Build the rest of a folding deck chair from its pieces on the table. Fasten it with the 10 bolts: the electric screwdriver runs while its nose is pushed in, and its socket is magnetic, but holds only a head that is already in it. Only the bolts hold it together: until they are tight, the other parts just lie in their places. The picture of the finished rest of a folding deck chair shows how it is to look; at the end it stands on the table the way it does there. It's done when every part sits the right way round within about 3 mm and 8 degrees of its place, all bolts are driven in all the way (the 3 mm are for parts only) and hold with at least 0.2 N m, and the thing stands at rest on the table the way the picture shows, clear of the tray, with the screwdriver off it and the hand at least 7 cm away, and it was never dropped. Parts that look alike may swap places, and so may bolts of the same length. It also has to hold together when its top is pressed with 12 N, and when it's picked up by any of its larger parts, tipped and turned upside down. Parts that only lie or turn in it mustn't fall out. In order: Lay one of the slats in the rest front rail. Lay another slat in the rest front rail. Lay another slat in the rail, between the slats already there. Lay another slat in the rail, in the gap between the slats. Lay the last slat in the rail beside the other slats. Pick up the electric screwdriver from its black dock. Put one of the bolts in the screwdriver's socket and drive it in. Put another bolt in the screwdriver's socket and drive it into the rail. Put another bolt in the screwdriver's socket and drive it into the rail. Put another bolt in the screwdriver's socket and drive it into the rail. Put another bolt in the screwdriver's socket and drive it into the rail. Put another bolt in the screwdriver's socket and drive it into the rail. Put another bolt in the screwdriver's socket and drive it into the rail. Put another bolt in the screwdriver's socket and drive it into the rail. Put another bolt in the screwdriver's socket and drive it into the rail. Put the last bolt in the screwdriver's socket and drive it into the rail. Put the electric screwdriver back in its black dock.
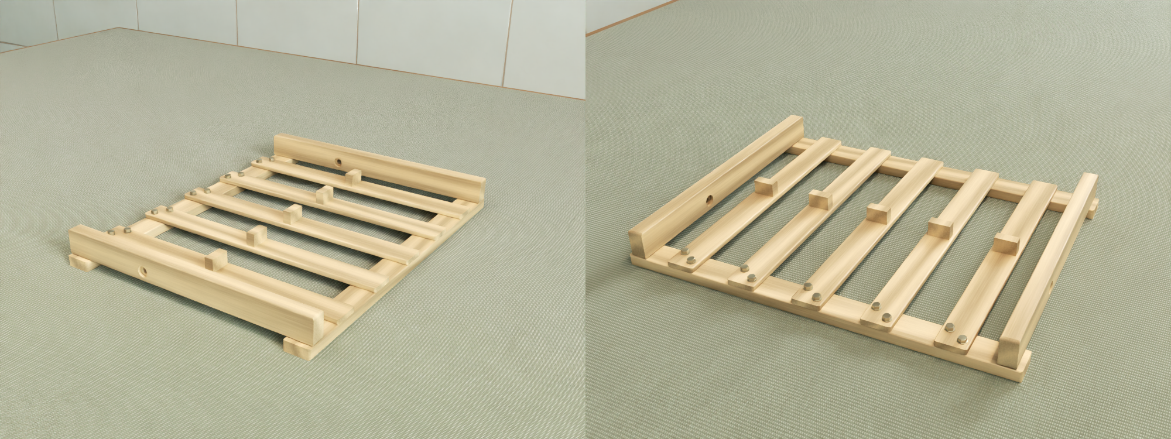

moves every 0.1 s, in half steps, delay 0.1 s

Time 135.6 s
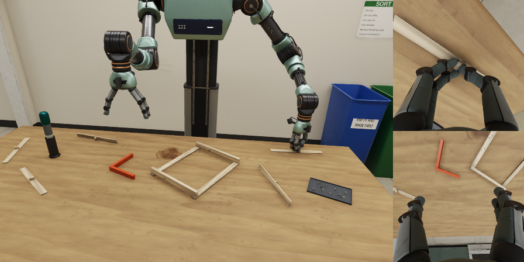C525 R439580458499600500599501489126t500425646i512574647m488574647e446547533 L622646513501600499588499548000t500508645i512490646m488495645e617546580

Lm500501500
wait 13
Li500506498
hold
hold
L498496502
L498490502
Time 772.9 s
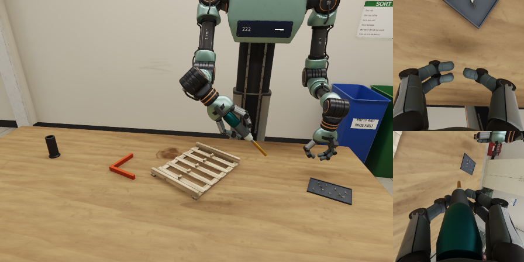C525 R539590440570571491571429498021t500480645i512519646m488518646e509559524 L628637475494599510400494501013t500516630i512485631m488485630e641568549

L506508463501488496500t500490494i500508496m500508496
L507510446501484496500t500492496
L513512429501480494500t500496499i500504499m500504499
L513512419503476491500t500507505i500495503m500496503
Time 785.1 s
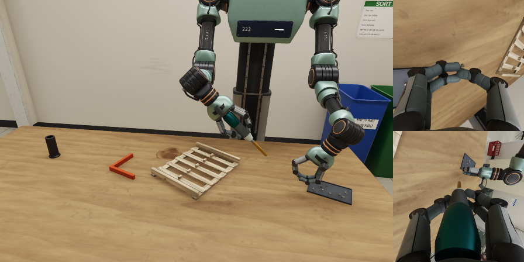C525 R539590440570571491571429498021t500480645i512519646m488517646e509559524 L593636438452586515422450538000t500506628i512495629m488497630e630558506

L418488495468536538500
L426488494469532533500
L441490497474524527500
Rt500523490 L464492500482514517500
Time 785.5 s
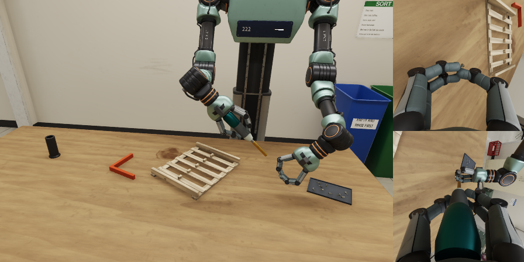C525 R539590440570571491571429498021t500480645i512519646m488517646e509559524 L576634436435575512449445566000t500506628i512495629m488497630e626556503

L482494501491506509500
hold
Lt500498499
Li500501500m500502499
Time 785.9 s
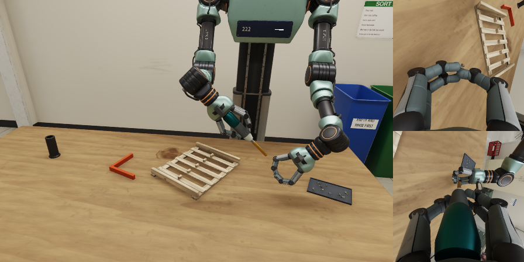C525 R539590440570571491571429498021t500480645i512519646m488517646e509559524 L572633436431571510455446571000t500506628i512495629m488497630e624555502

hold
Ri500483494
hold
hold
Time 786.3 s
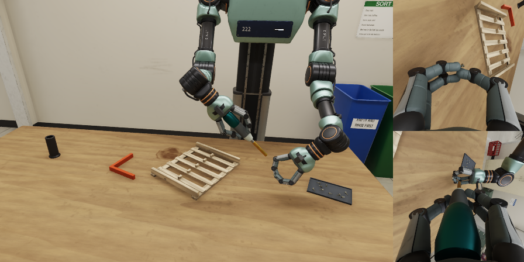C525 R539590440570571491571429498021t500480645i512519646m488517646e509559524 L572633436431571510455446571000t500505628i512495629m488497630e624556502

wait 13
R499500504
R495510505
R491522506498502498500
R489532506497502496500
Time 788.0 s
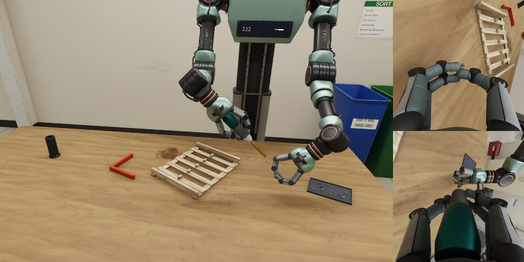C525 R539591440570571491571429498021t500480645i512519646m488517646e509560525 L572633436431571510455446571000t500505628i512495629m488497630e624556502

R487534506497502494500
R487528506
R491518506498502498500
hold
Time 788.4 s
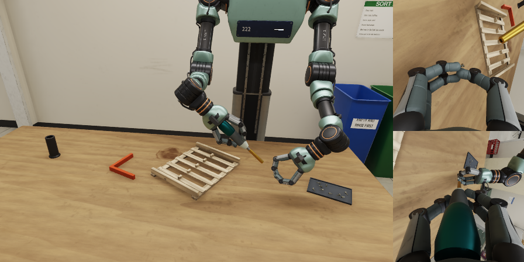C525 R536599441572568489568427498021t500480645i512519646m488517646e506560527 L572633436431572510455446571000t500505628i512495629m488497630e624556502

hold
R500496502
hold
hold
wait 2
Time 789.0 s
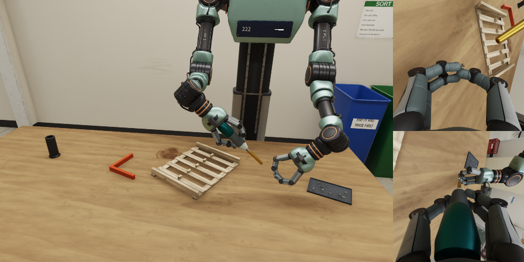C525 R536599441572568488568427498021t500480645i512519646m488517646e506561527 L572633436431572510455446571000t500505628i512495629m488497630e624556502

hold
hold
hold
hold
hold
Ri500483493
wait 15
R504498501
R514506498504502501500 L499496504
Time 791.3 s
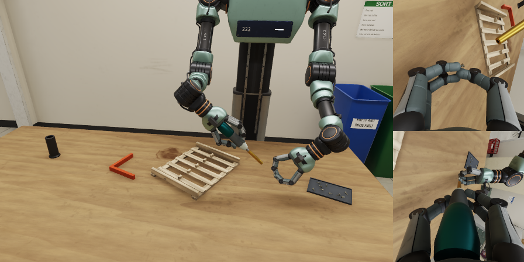C525 R536599441572568488568427498021t500480645i512519646m488517646e506561527 L572633436431572510455446571000t500505628i512495629m488497630e624556502

R523516494506504501500 L499494504
R535526490508504501500 L497494505
R537528490509504503500 L496492503
R529518493506504501500 L494492503
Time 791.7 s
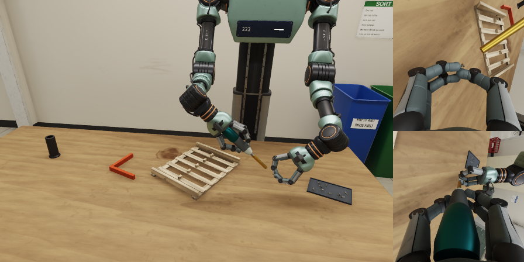C525 R541604439572569490568427493021t500480645i512519646m488517646e509560525 L571633436431572510455446571000t500505628i512495629m488497630e624556503

R514508500 L494492503
R502502502 L495492505
hold
L501494504
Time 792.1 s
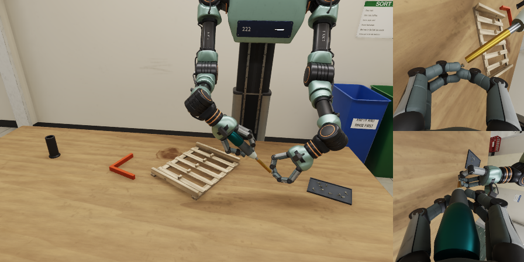C525 R544607438572569490569428490021t500480645i512519646m488517646e512559524 L570632436431572510455446571000t500505628i512495629m488497630e624556504

L500498502
hold
L500498502
hold
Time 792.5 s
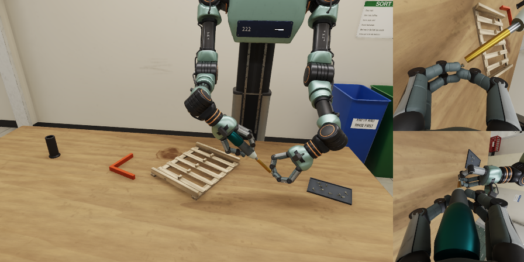C525 R544606438572569490569428491021t500480645i512519646m488517646e512559524 L570632436431572510455446571000t500505628i512495629m488497630e624556503

R501496504
hold
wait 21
L500496502
L498494498
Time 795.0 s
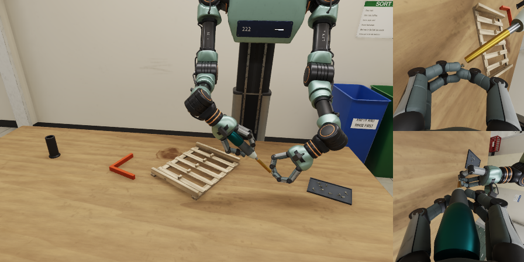C525 R544606439572569490569428491021t500480645i512519646m488517646e512559524 L570632436431571510455446571000t500505628i512495629m488497630e624556504

L496492499
L494490499
L494490503
L496492503
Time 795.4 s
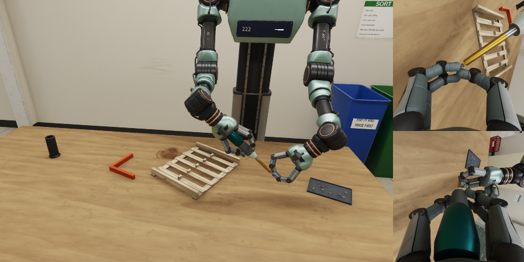C525 R544606439572569490569428491021t500480645i512519646m488517646e512559524 L569630436431572510455446571000t500505628i512495629m488497630e623556503

L497494505
hold
L498494502
L498494502
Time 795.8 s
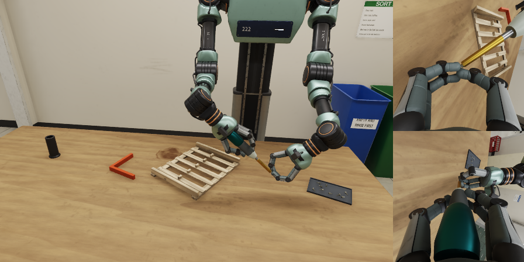C525 R544606439572569490569428491021t500480645i512519646m488517646e512559524 L569630436431572510455446571000t500505628i512495629m488497630e623556504

hold
hold
hold
hold
hold
